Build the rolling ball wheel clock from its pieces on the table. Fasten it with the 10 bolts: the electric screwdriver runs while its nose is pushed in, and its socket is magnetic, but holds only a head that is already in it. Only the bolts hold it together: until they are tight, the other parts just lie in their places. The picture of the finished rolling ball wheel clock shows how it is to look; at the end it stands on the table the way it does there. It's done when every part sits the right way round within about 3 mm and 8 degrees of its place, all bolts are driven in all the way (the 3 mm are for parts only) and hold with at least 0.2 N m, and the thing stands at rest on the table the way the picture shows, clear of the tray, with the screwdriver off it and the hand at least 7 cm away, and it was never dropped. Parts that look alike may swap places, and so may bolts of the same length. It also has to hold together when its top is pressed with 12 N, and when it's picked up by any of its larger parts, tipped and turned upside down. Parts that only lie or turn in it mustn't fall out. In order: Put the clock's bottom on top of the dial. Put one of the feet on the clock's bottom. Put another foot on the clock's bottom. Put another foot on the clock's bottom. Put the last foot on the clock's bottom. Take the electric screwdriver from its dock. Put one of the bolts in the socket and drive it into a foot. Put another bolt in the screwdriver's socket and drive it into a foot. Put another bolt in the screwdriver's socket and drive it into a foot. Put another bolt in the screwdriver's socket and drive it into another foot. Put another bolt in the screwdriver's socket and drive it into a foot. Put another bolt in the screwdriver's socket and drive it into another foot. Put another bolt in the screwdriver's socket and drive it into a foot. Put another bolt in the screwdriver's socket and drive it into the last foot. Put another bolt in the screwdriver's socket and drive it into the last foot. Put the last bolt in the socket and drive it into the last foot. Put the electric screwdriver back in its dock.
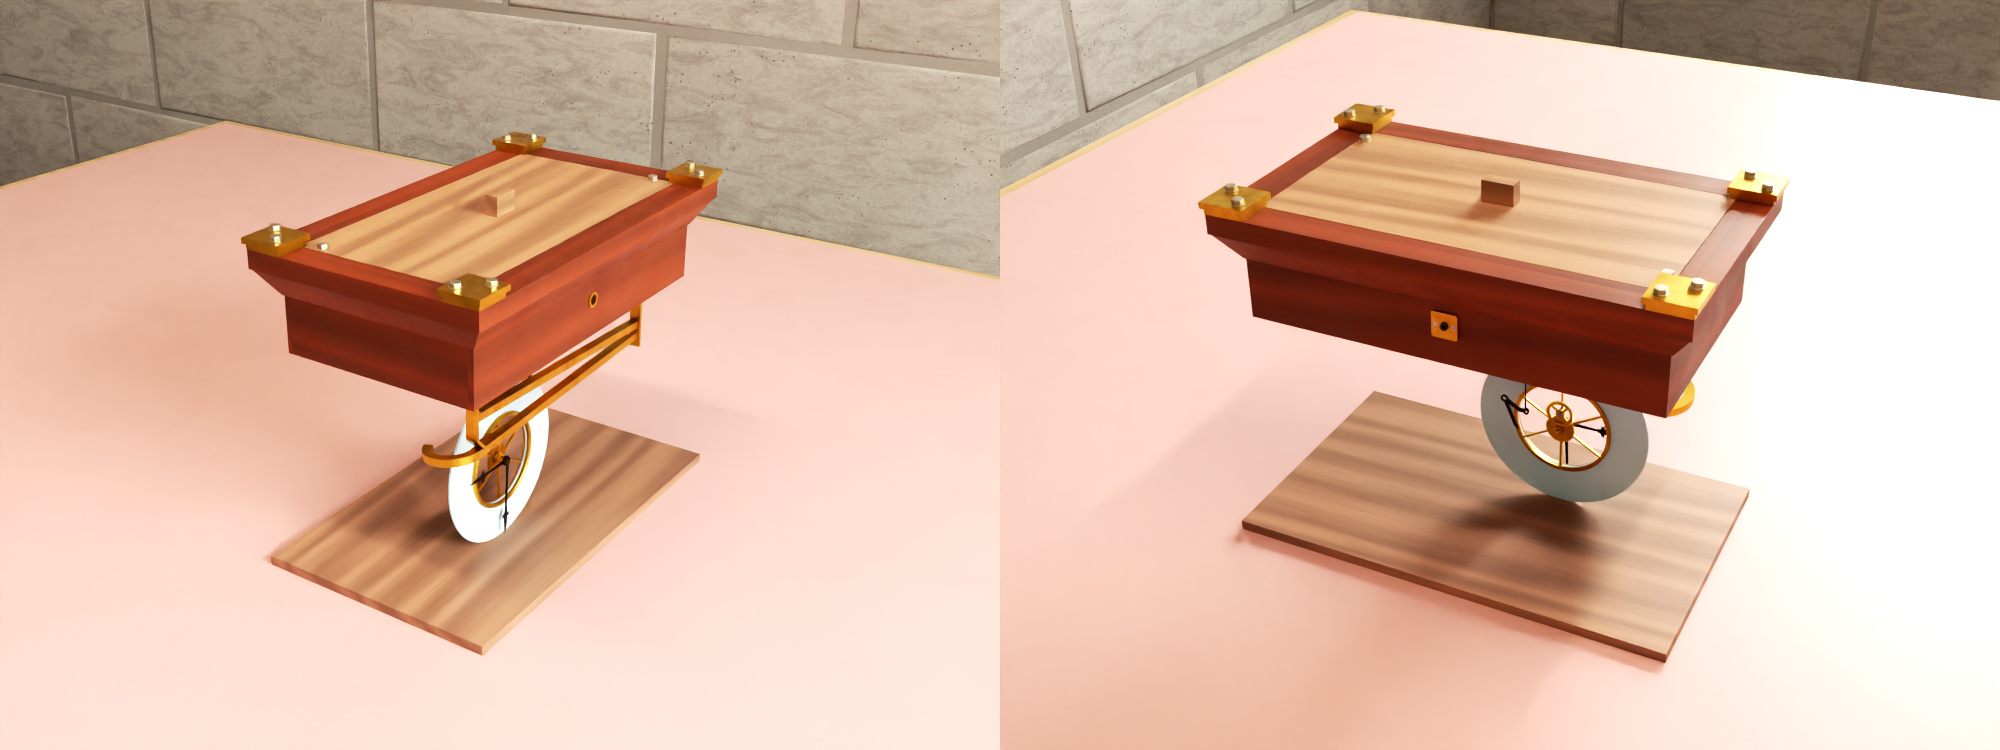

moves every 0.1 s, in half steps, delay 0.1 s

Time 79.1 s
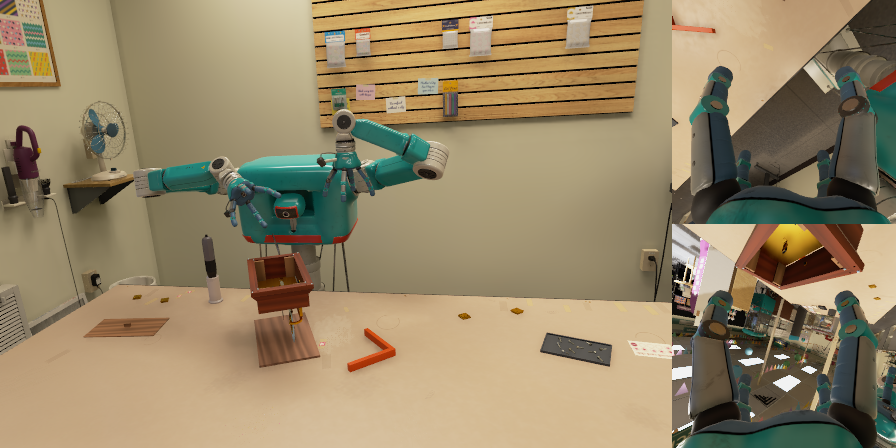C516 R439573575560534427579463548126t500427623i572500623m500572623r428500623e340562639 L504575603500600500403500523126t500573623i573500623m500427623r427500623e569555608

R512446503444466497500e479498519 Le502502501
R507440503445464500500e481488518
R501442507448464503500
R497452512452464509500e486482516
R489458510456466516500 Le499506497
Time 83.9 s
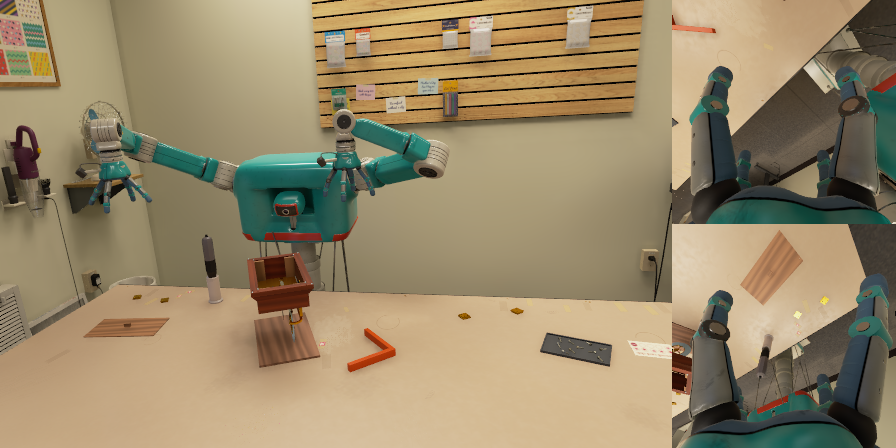C516 R335571594500600500510500600126t500427623i592500612m500572623r408500612e329536663 L505576603500600500403500522126t500573623i573500623m500427623r427500623e569555608

hold
hold
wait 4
Rt500503500m500497500
R497506501t500512500m500488500
R496520500t500512500
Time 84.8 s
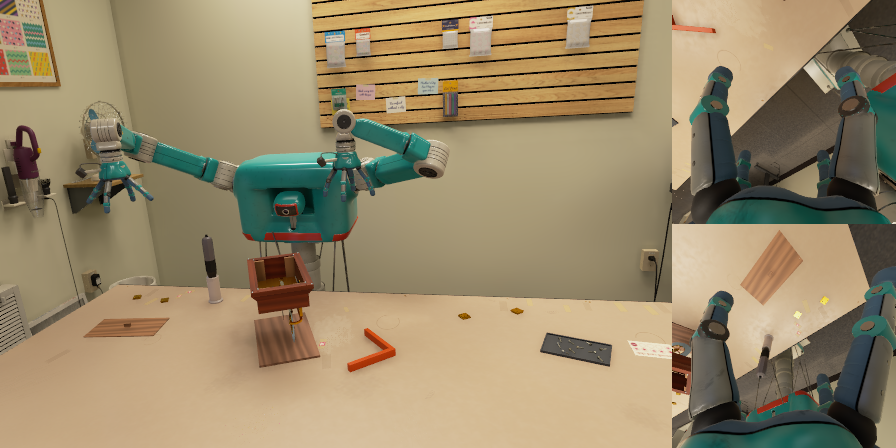C516 R335571594500600500510500600124t500431624i596500609m500568624r404500609e328536663 L505576603500600500403500522126t500573623i573500623m500427623r427500623e569555608

R493544501t500511500m500489500
R489566500t500507499m500490499
R483582495t500506500m500489500
R480592491t500505500m500489500
R484594493t500505500m500488500
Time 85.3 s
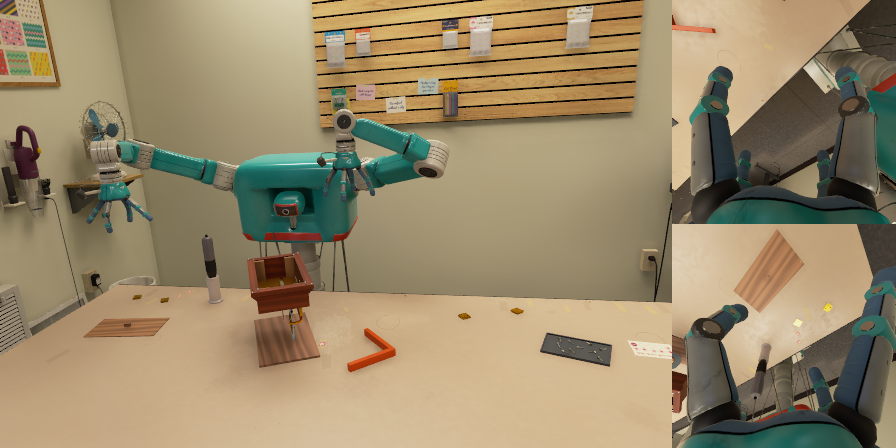C516 R331591592500600501510499600093t500445623i596500609m500551623r404500609e324544664 L505576603500600500403500522126t500573623i573500623m500427623r427500623e569555608

R485592495t500507500m500488500
R483592499t500508500m500488500
R481592498t500508500m500488500
R481592498t500508500m500488500
R481588498t500507500m500488500
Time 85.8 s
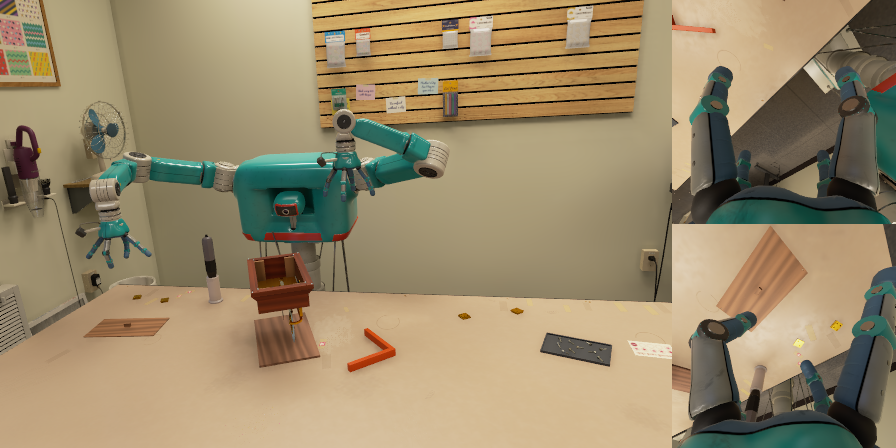C516 R326618591500600501510499600065t500456623i596500609m500535623r404500609e321555662 L505576603500600500403500522126t500573623i573500623m500427623r427500623e569555608

R482588496t500511500m500487500
R481588494t500512500m500487500e504538482
R484586491t500512500m500489500
R494578489t500513500m500494500
R504566486t500513500m500496500
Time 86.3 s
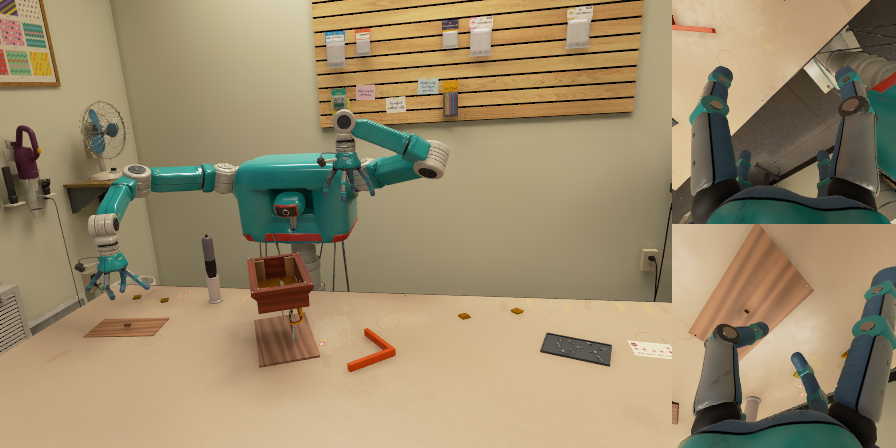C516 R322643588500600501510499600033t500472623i596500609m500519624r404500609e322567657 L505576603500600500403500522126t500573623i573500623m500427623r427500623e569555608

R506552485t500507499m500496498
R507536488t500508496i498500502m500486493r502500502
R506520492t500513493i495500504m500478487r505500504
R502506495m500480489
Rt500507497i495500504m500489494r505500504
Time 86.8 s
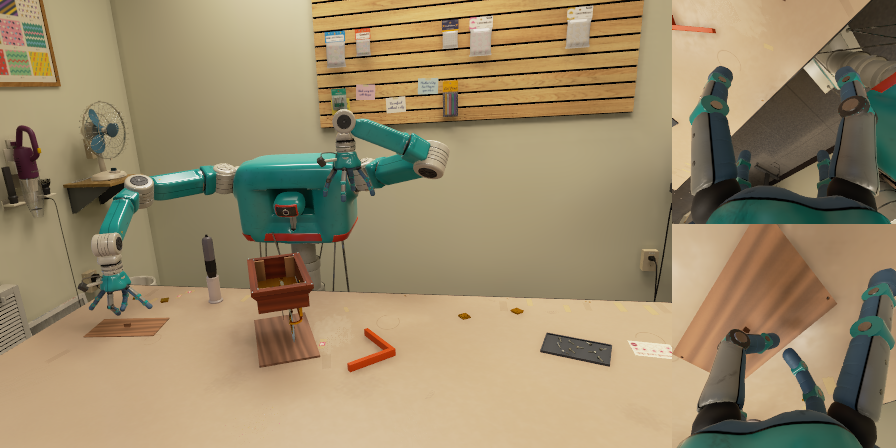C516 R323653585500600500510500600000t500489618i592500612m500500614r408500612e325573652 L505576603500600500403500522126t500573623i573500623m500427623r427500623e569555608

Rt500501500i495500504m500499501r505500504
Rt500494505i505500496m500518509r495500496
Rt500494505
Rt500496503m500515507
hold
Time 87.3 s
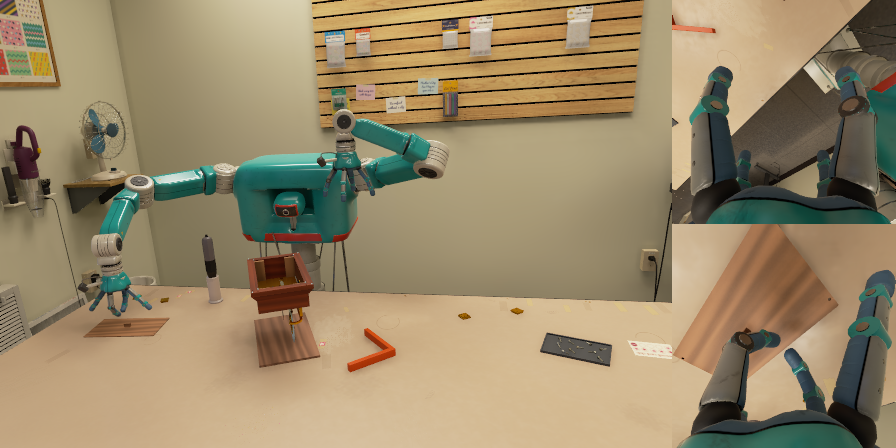C516 R323653585500600500510500600017t500484623i595500609m500514622r405500609e325573652 L505576603500600500403500522126t500573623i573500623m500427623r427500623e569555608

hold
hold
Rt500499500
Rt500499501
hold
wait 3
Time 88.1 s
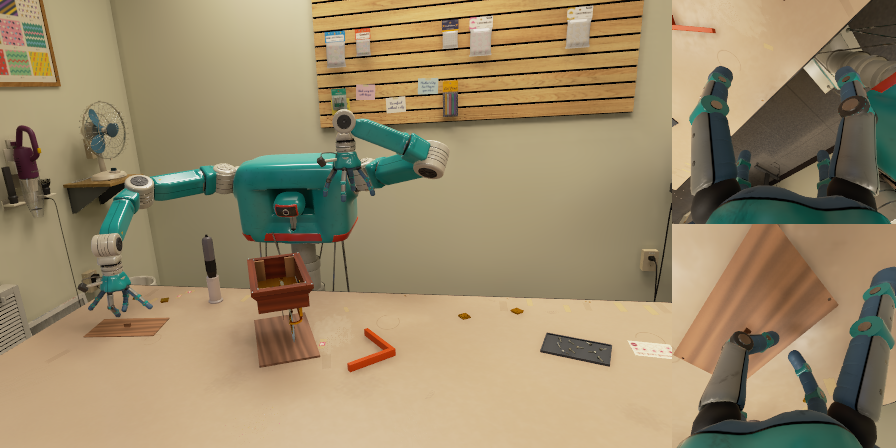C516 R323653585500600500510500600019t500483623i596500609m500516623r404500609e325573652 L505576603500600500403500522126t500573623i573500623m500427623r427500623e569555608

hold
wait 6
R502496501
R506498496
R512500488
R518500479
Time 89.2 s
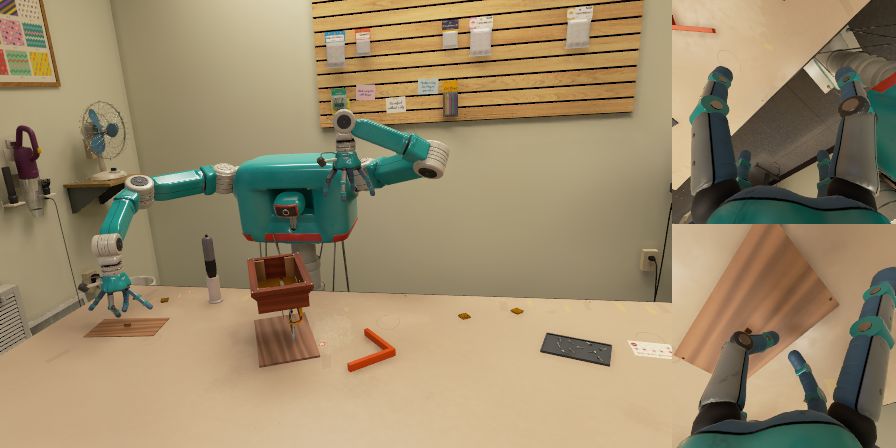C516 R324653584500600500510500600019t500484623i596500609m500516623r404500609e326574651 L505576603500600500403500522126t500573623i573500623m500427623r427500623e569555608

R521500472
R523502467500498500500
R523504468
R519508478
R511512485 L501496503
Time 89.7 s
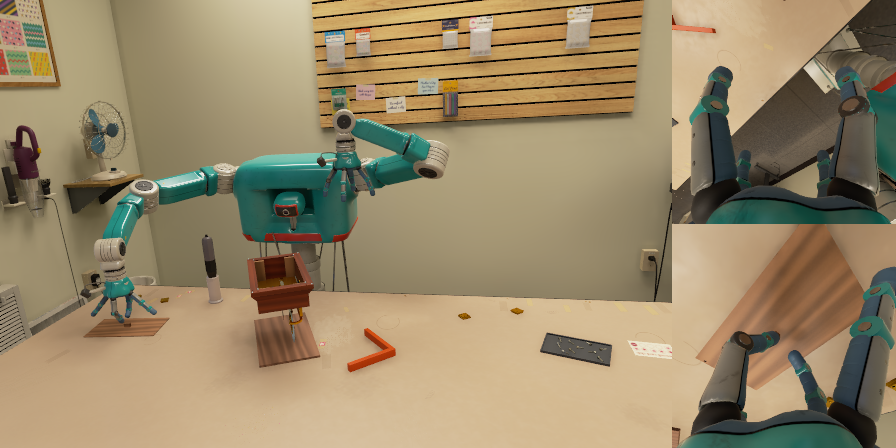C516 R330655576500600501509499600019t500484623i596500609m500516623r404500609e333577644 L505576603500600500403500522126t500573623i573500623m500427623r427500623e569555608

R505514493
R501510498
R500506500
R501502503
hold
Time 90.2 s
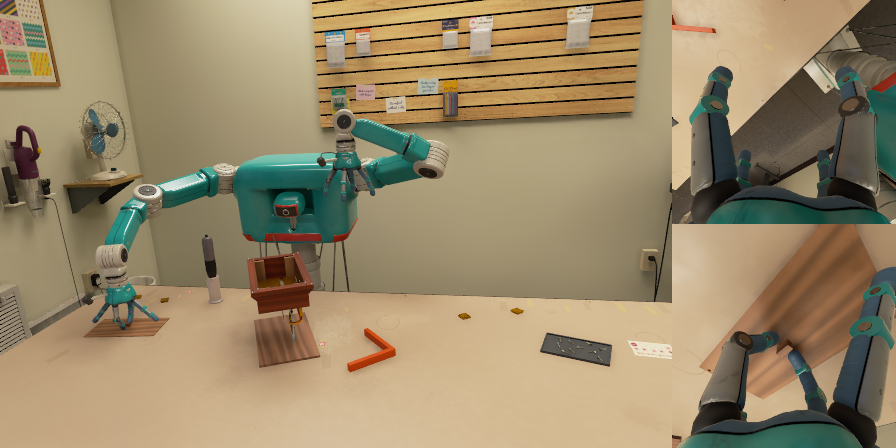C516 R331659574500600500509500600019t500484623i596500609m500516623r404500609e335580642 L505576603500600500403500523126t500573623i573500623m500427623r427500623e569555608

hold
R499498502t500503500m500498500
Rt500505500m500495500
Rt500505500
Rt500505500m500495500
Rt500505500m500495500
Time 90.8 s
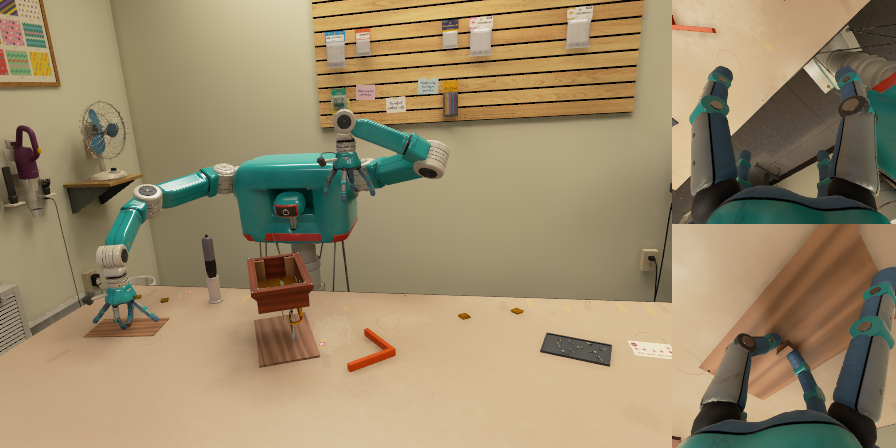C516 R331659574500600500509500600011t500488623i596500609m500513623r404500609e335580642 L505576603500600500403500522126t500573623i573500623m500427623r427500623e569555608

Rt500505500m500495500
Rt500505500m500500499
Rt500503499m500495498
Rt500512492i498500501m500481488r502500501
Rt500519485i496500504m500469477r504500504
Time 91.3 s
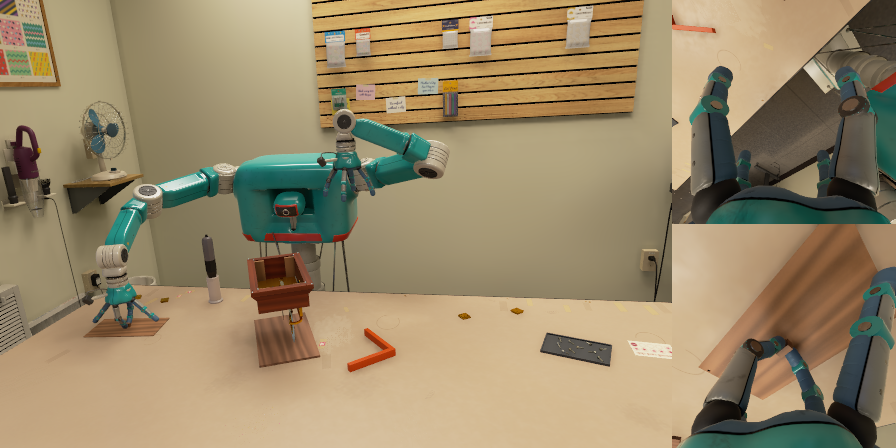C516 R331659574500600500509500600005t500493624i596500609m500511624r404500609e335580642 L505576603500600500403500522126t500573623i573500623m500427623r427500623e569555608

Rt500523482i495500504m500466471r505500504
Ri495500504m500467472r505500504
Rt500522483i495500504r505500504
Ri495500504r505500504
Ri494500504r506500504
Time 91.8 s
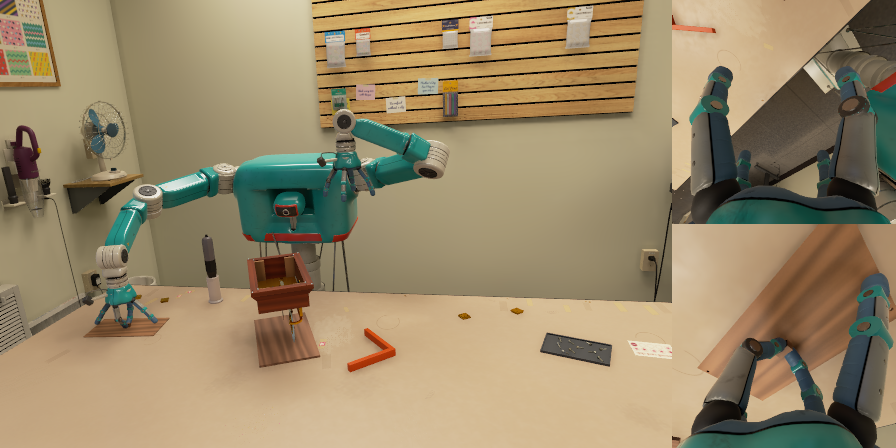C516 R331659574500600500509500600001t500494622i590500614m500509622r410500614e335580642 L505576603500600500403500522126t500573623i573500623m500427623r427500623e569555608

Ri494500504r506500504
R502494501
R502488501i495500503r505500503
R502474501
R502456501
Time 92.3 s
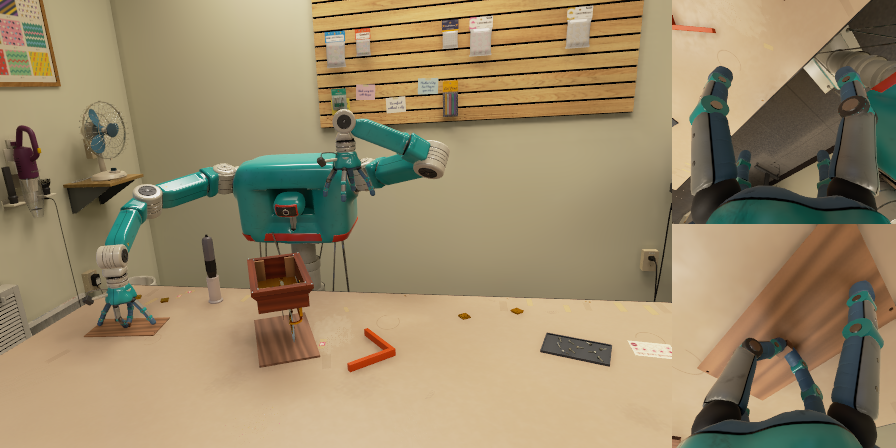C516 R331658574500600501509499600001t500494622i582500619m500509622r418500619e335579643 L505576603500600500403500522126t500573623i573500623m500427623r427500623e569555608

R502448501i498500501r502500501
R500456500i498500501r502500501
R500470500
R502484501i498500501r502500501
hold
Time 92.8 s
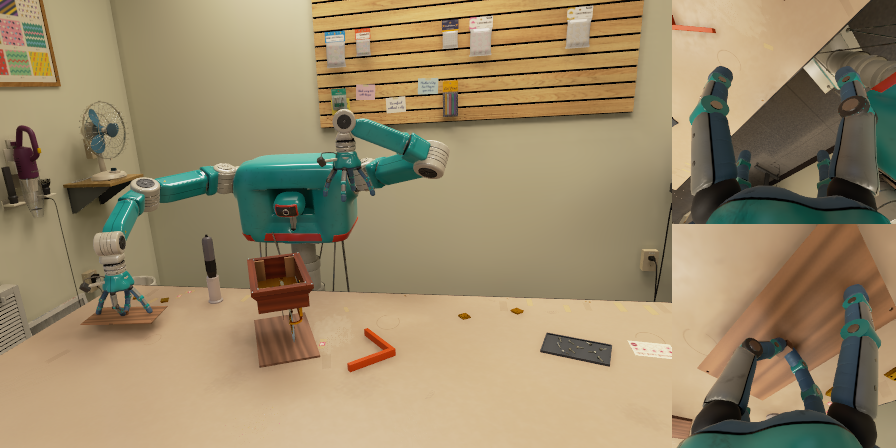C516 R331648574500600500509500600001t500494622i579500620m500509622r421500620e333573644 L505576603500600500403500522126t500573623i573500623m500427623r427500623e569555608

hold
hold
Ri499500500r501500500
hold
Ri499500500r501500500
Ri498500501r502500501
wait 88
R501492503500502500500
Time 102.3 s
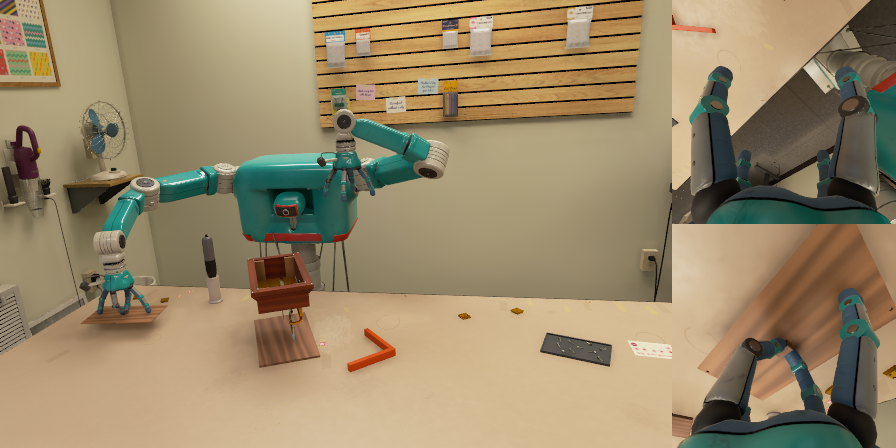C516 R331648574500600500509500600001t500494622i575500622m500509622r425500622e333573644 L505576603500600500403500522126t500573623i573500623m500427623r427500623e569555608

R502484505500508500500
R505472509500516500500
R511456516499526502500
R514444522500536500500
R515432526500544500500
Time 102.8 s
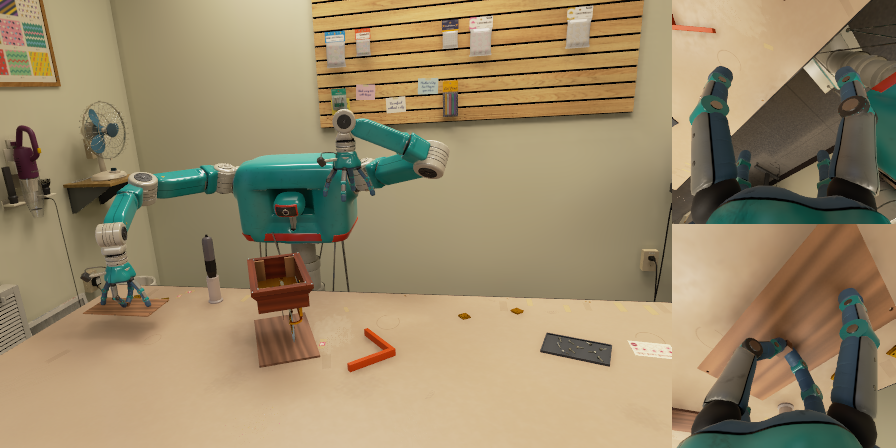C516 R334639577500600500528500596001t500494622i575500622m500509622r425500622e330567647 L505576603500600500403500522126t500573623i573500623m500427623r427500623e569555608

R515426526500548500500e486446527
R516424523500550500500
R519422521500550500500
R522422525501550498500
R523418528501550498500
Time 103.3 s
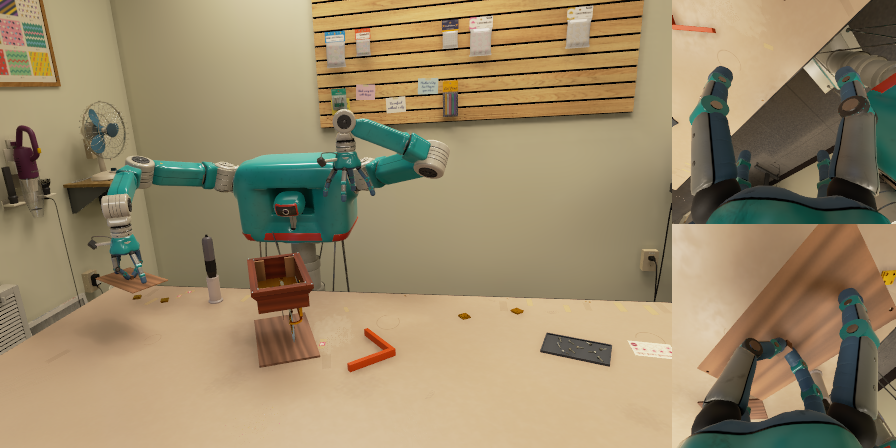C516 R338619584500600500569500572001t500494622i575500622m500509622r425500622e327553654 L505576603500600500403500522126t500573623i573500623m500427623r427500623e569555608

R522418529500550500500
R523420528500550500500
R523424528500550500500
R522428525502548501500
R518436523503542499500
